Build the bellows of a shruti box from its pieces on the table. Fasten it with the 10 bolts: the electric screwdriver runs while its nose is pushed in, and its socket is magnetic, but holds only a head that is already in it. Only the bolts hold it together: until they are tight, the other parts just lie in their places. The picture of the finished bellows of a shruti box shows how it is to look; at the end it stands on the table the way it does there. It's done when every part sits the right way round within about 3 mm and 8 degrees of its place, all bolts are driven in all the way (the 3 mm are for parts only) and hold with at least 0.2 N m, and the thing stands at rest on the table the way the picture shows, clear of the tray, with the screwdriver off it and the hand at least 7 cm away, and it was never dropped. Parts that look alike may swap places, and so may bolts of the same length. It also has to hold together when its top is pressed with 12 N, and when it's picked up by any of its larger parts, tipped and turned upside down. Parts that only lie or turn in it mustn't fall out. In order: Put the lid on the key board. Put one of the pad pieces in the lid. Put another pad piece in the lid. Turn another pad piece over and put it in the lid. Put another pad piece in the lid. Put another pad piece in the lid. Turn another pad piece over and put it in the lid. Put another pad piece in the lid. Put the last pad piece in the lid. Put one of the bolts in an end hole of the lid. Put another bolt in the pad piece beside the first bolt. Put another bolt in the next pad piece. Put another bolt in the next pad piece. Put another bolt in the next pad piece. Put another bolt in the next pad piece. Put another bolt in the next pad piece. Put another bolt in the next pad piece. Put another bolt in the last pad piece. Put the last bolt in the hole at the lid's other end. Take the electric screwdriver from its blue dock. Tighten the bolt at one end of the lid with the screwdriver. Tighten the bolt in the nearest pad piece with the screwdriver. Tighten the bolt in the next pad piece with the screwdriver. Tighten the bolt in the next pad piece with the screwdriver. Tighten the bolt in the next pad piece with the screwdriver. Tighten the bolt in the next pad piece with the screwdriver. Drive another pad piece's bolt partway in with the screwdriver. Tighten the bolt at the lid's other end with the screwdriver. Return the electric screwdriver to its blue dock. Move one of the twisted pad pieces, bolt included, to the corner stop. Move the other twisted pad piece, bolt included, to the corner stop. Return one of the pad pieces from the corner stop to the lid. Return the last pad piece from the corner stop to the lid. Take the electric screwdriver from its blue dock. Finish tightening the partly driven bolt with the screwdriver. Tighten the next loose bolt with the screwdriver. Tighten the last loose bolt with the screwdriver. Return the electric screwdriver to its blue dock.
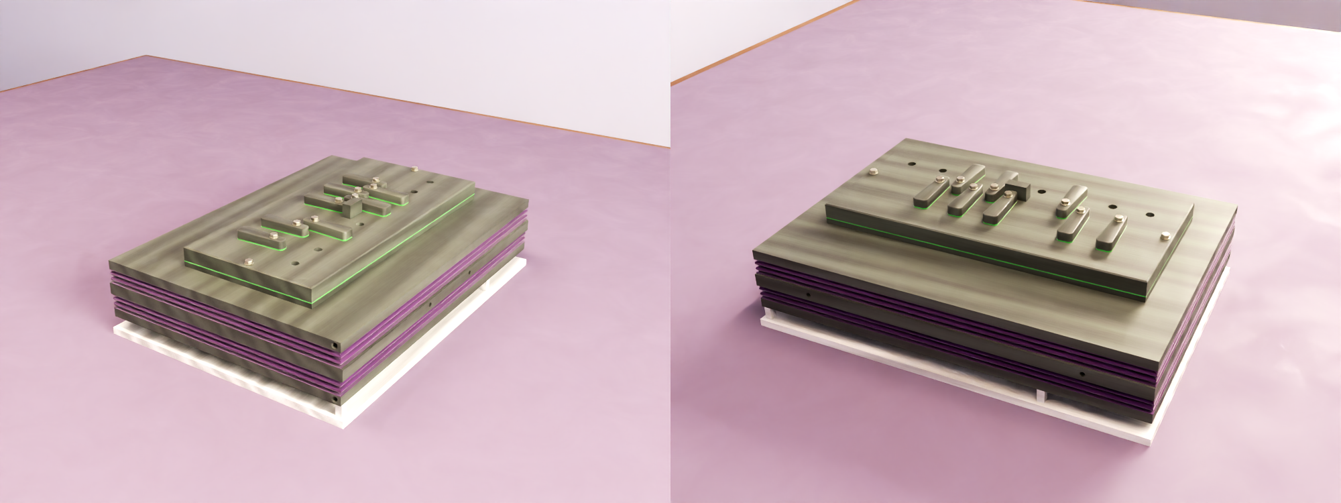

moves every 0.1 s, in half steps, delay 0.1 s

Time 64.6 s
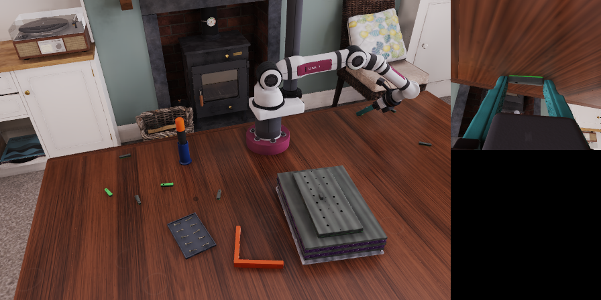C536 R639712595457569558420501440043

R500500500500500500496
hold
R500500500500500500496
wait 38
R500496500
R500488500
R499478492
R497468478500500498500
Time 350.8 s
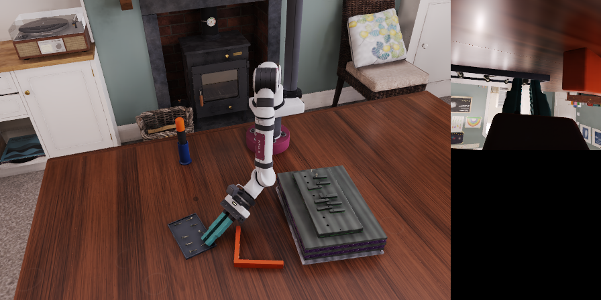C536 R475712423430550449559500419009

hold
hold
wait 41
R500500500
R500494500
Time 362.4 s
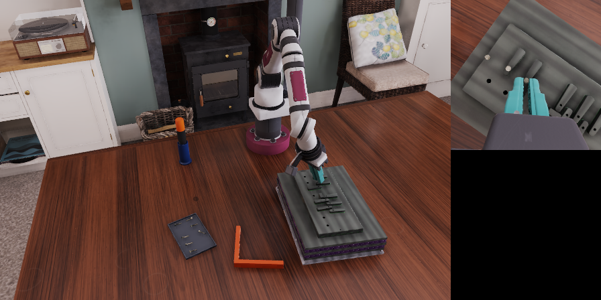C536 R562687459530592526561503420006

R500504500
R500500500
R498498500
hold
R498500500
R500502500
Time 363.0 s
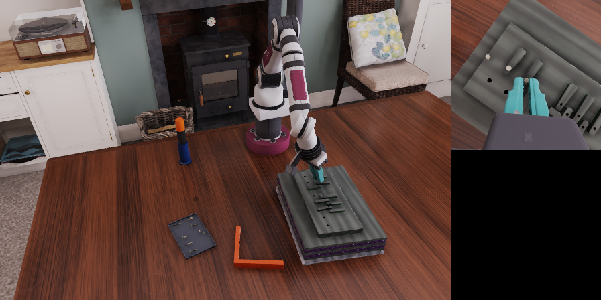C536 R562687459530592526561503420006

R500504500
R500504500
R500506500
hold
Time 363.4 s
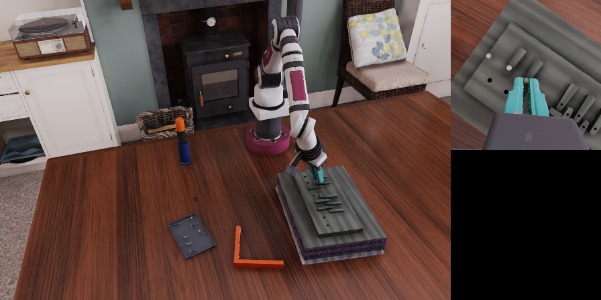C536 R562687459530592526561503420006

hold
hold
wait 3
R500504500
R502502500
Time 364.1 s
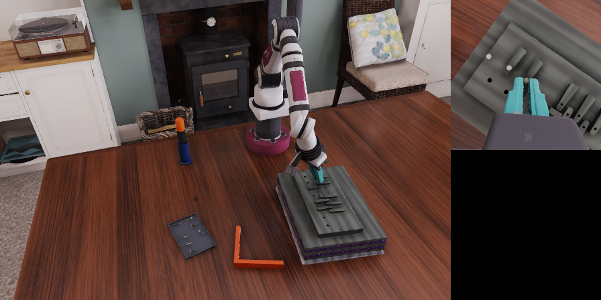C536 R562687459530592526561503420006

R502500500
R502498500
hold
R502500498
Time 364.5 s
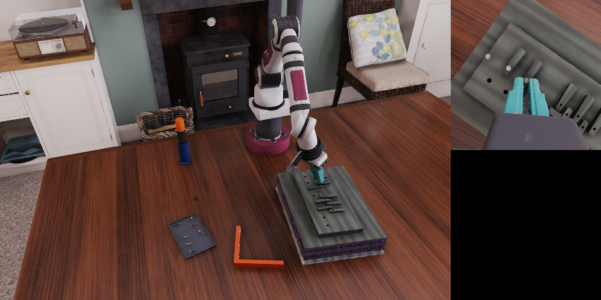C536 R562687459530592526561503420006

R502504498
hold
R498504500
R498504500
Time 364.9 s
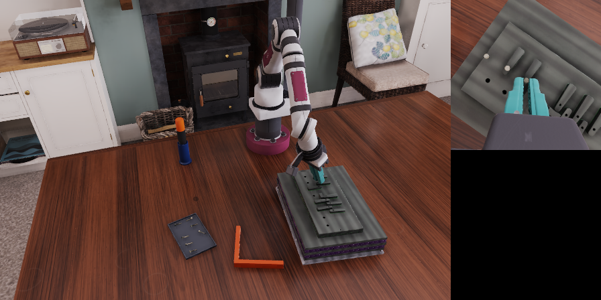C536 R562688459530592526561503421006

hold
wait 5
R500502500
hold
R500504502
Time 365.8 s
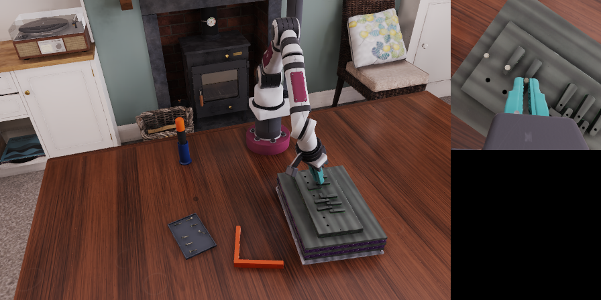C536 R562688459530592526561503421006

R498506502
hold
R500504500
hold
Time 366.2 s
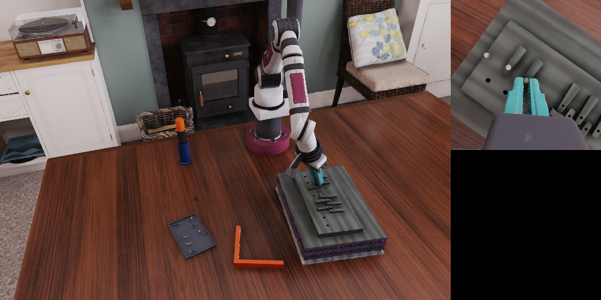C536 R562689459530592526561503420006

R500502500500500500515
R500500500500500500506
hold
hold
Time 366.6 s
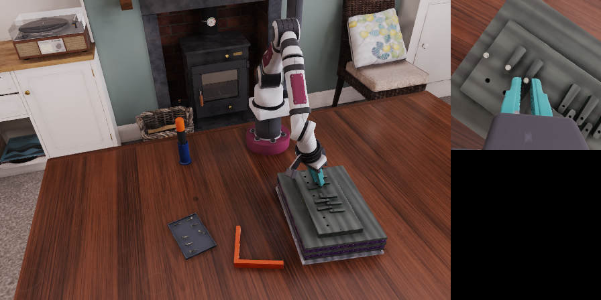C536 R562690459530592526561503420012

hold
R498496498
R498490498
R496480499
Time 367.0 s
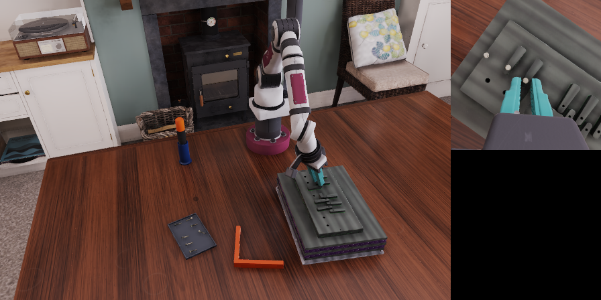C536 R562689459530592526561503420012

R495474497
R495474497
R498480498
R500488498
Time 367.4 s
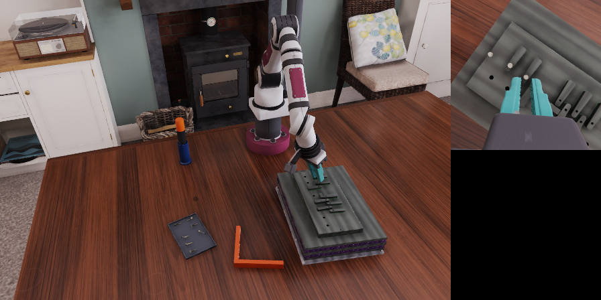C536 R561683458530592526561503420012

R500496500
hold
hold
hold
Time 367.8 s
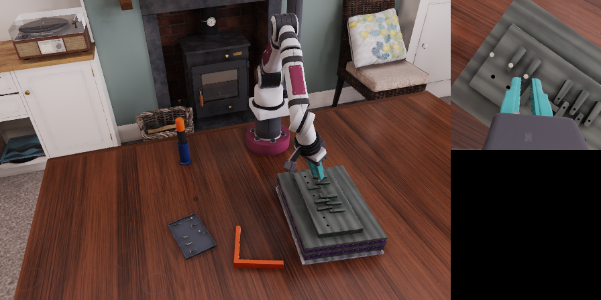C536 R561683458530592526561503420012

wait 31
R491500497501502506500
R483498495504504514500
R464496491508508525500
R444494489510512539500
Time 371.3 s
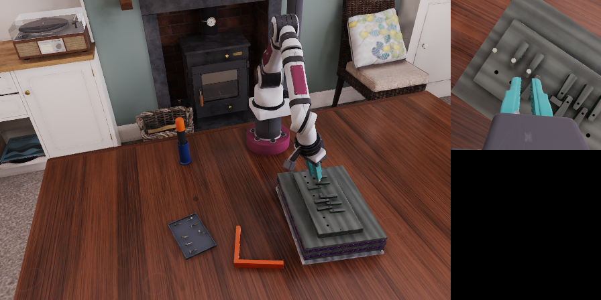C536 R557682457521594528557512419012

R423494488512514553500
R407492488512516565500
R395490486507514570500
R386492485501512571500
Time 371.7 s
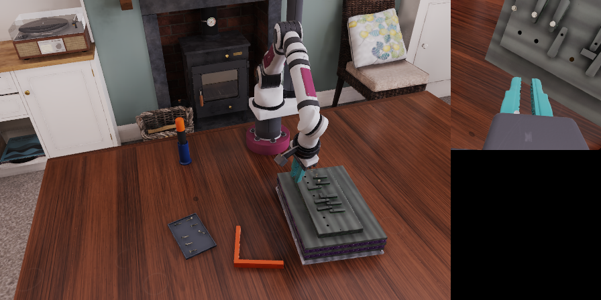C536 R537681454484592535536539415012

R382494484495508570500
R384494484490504568500
R384504484484500563500
R384516484478494556500
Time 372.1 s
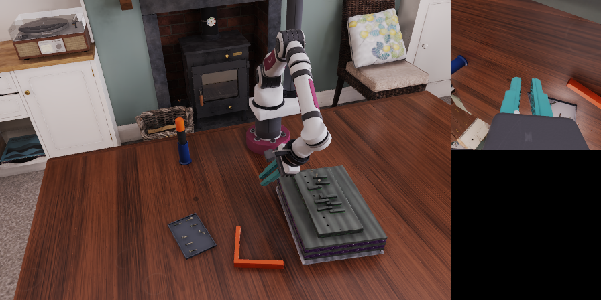C536 R509681450440575529510542410012

R389524487477490550500
R395528490474486542500
R399534491471482535500
R402538493470480527500
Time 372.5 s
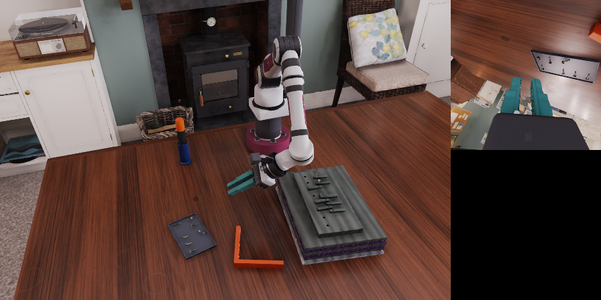C536 R489687448420560511508529405012

R406544496471478519500
R411548500472476513500
R423548502475478506500
R436550506478480501500
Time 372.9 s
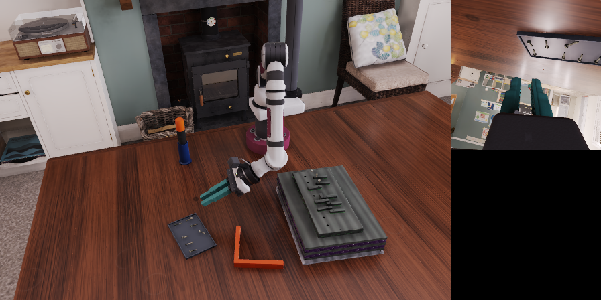C536 R469697447415551487521510403012

R454546505482484499500
R471538498488488498500
R483528497
R494518499
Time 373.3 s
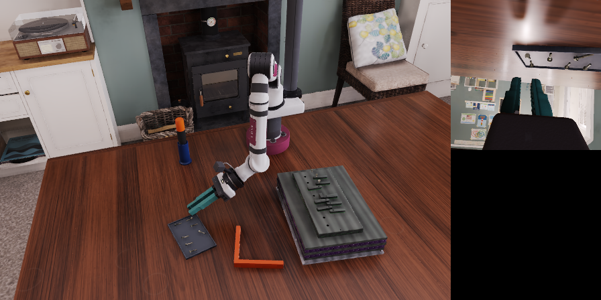C536 R462705447417550475529501404012

R500508500
hold
hold
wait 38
R500504500
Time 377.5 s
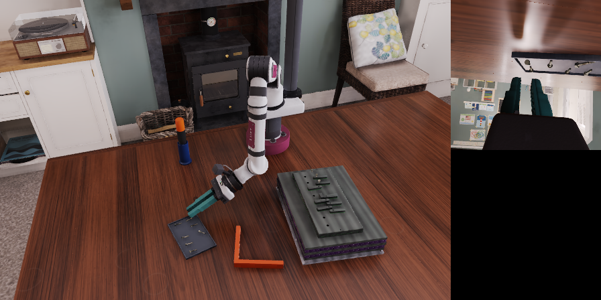C536 R462706447417550475529501404012

R500508500
R500512500
R500516500500498500500
R500518500
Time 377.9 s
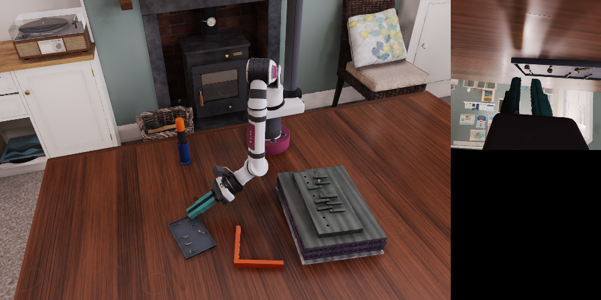C536 R462709447417550475530501405012

R500516500
hold
R500504500500500500497
R502502500
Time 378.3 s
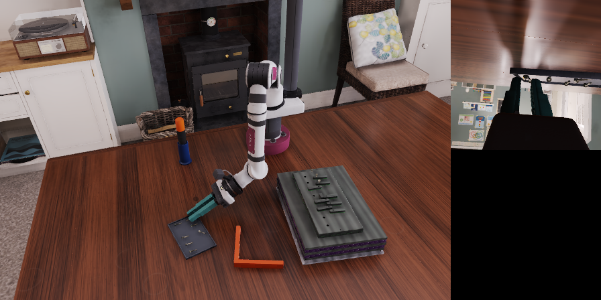C536 R462711447417550475530501405012

R504502497500500500507
hold
R501500496
hold
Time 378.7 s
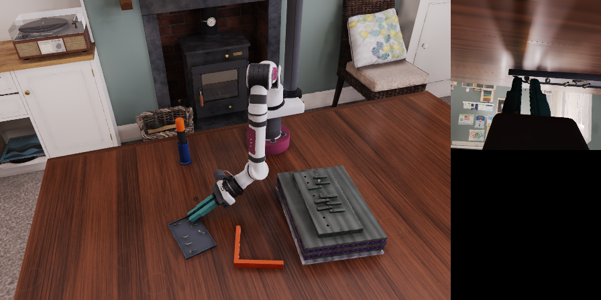C536 R462711447417550475530501405009

R501500496
R502500498
hold
hold
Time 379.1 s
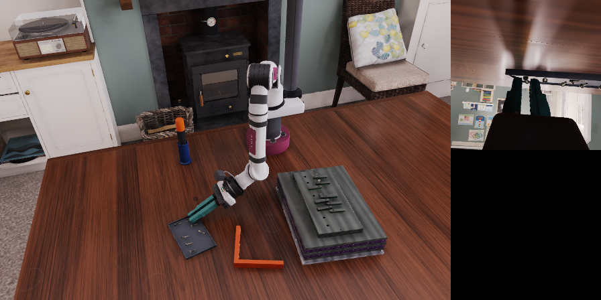C536 R462711446417550475530501405009

R502504502
R502506500
R500504498
hold
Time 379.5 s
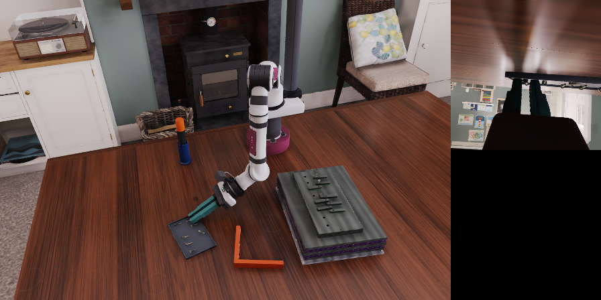C536 R463712446417550475530501405009

hold
R500502500500500500491
hold
hold
hold
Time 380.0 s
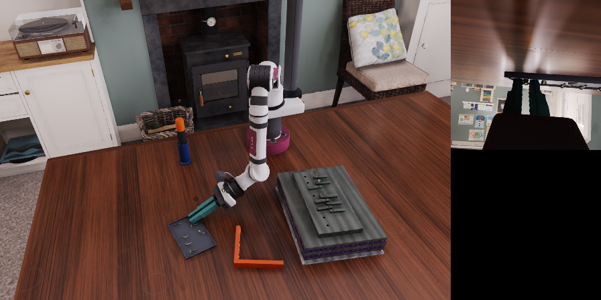C536 R463712446417549474530501405006

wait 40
R500498500
R500492500
R506480499502502500500
R516468500504504501500
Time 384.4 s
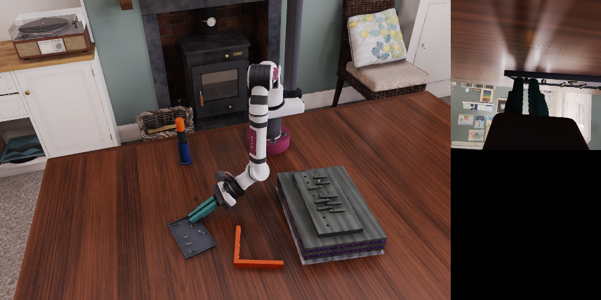C536 R463709446417550475529501404006

R528456500509510503500
R542444499514514502500
R556438497518518501500
R569438499522522499500
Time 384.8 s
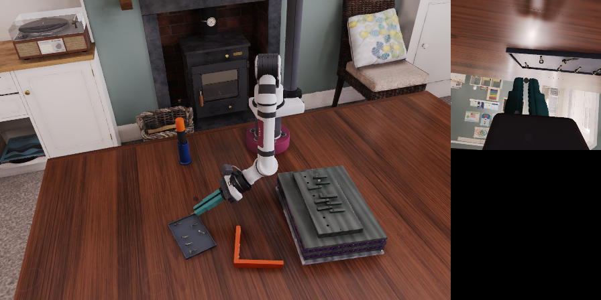C536 R472698446415550487521511403006

R577440502525522492500
R582438504526522488500
R585438501527520482500
R591442500528518473500
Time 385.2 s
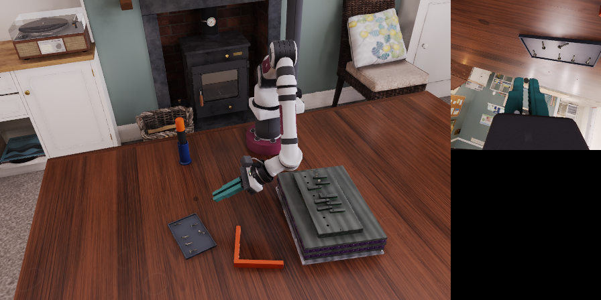C536 R488686446418556508509526404006

R596450503527516465500
R600460505524514460500
R604470508523510452500
R605482512520506444500
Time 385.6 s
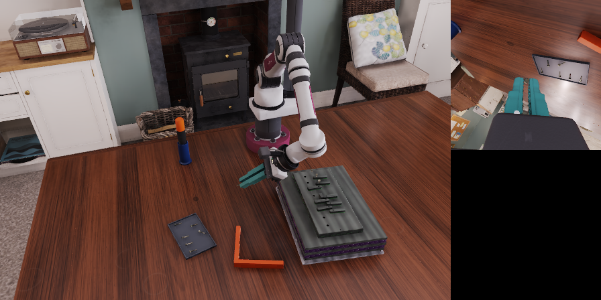C536 R509676447437572527508541409006

R609492513515500439500
R612498515508494434500
R612506517503490431500
R610514515497488430500
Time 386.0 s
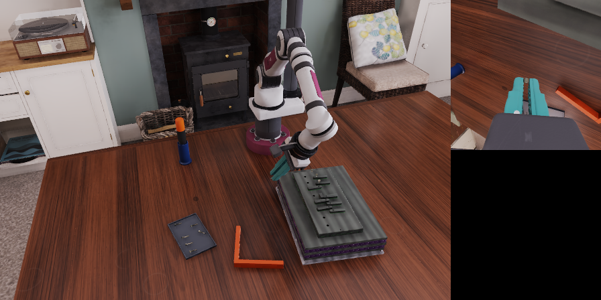C536 R532674450473590534530541414006

R604518516491486431500
R592518516488484433500
R573520513487484443500
R556524510487488455500
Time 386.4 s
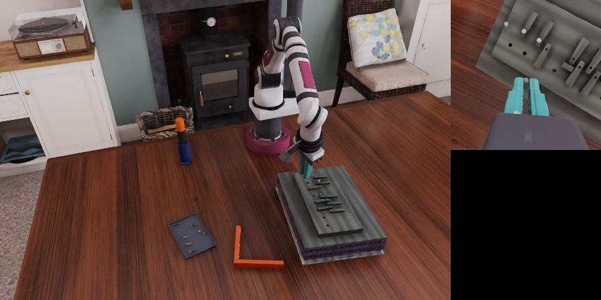C536 R553678454514595528555516418006

R537528504489492469500
R518526501493496483500
R506522501
R502516502
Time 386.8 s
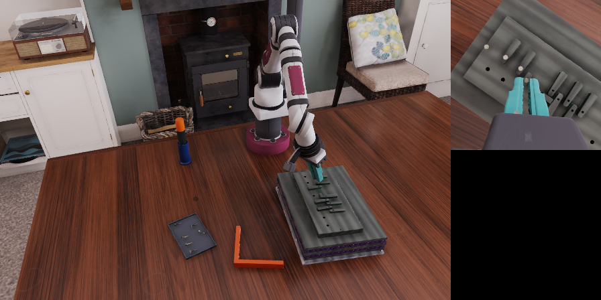C536 R560684455531592523561500420006

R500510500
R500504500
hold
hold
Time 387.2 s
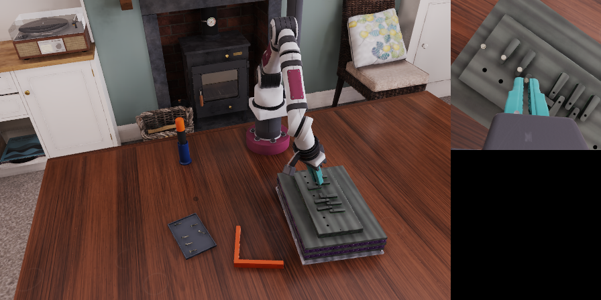C536 R560685455531592523560499420006

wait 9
R502502500
R502504500
R500506498
R500506498
R502506498
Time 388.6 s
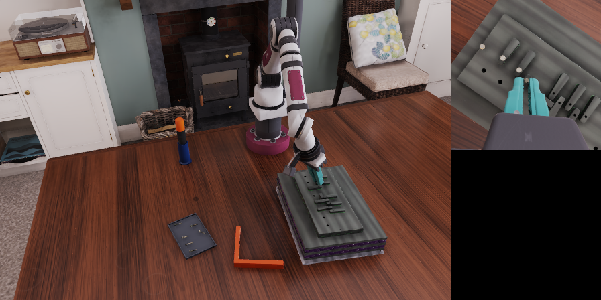C536 R561686455531592523560500420006

R502506500
R500506500
R500504500
R500502500
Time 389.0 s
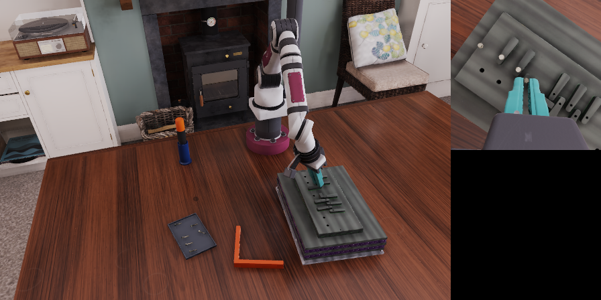C536 R561688455531592523560500420006

hold
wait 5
R500502500
R500504502
R500506502
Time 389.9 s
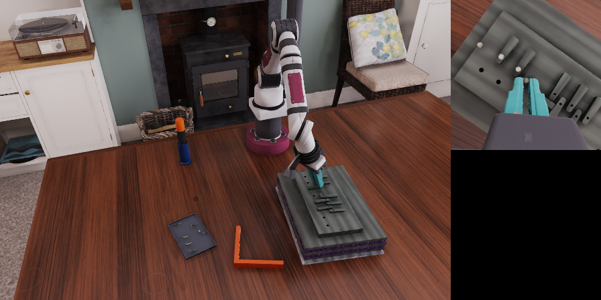C536 R561688455531592523560499420006

R500506500
R500506500
R498504500
hold
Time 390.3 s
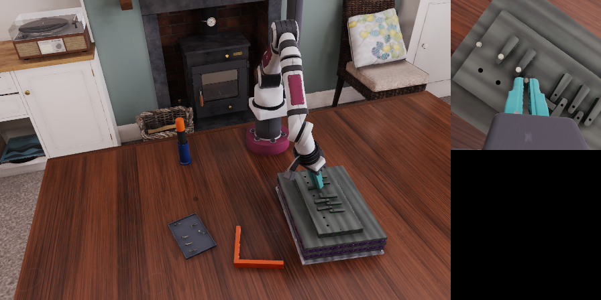C536 R561689455531592523560499420006

R500502500500500500514
R500502500500500500506
R500500500
hold
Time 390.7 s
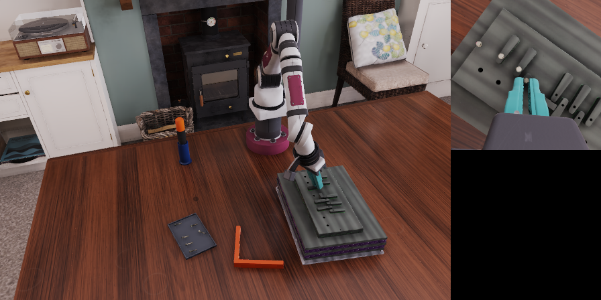C536 R561689455531592523560499420013

hold
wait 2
R500498500
R498494498
R497484496
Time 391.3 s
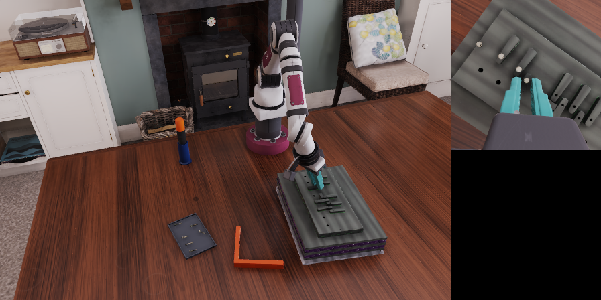C536 R561689455531592523560499420012

R495472497
R495470497
R497476496
R498486498
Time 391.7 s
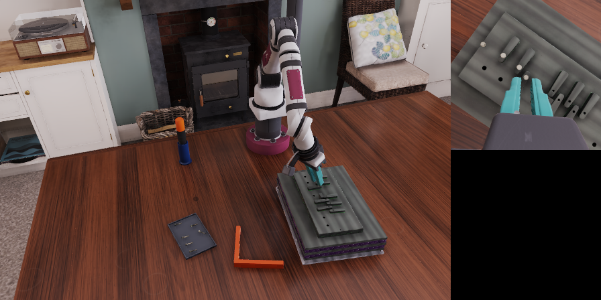C536 R560684454531592523560499420012

hold
hold
hold
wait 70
R498498498500502500504
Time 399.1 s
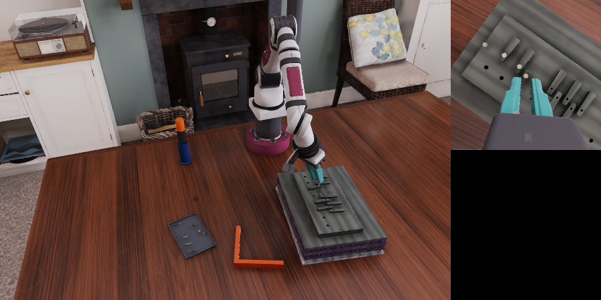C536 R560683454531592523560499420012

R491498491500506502500
R479496481501514504505
R465492469501526506500
R447488460501536508505
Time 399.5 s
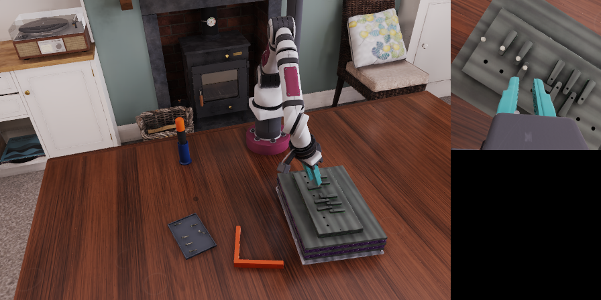C536 R554681449531593519548502412022

R428486453502546510500
R417488448502552512506
R411492445500554512500
R411496445500556512505
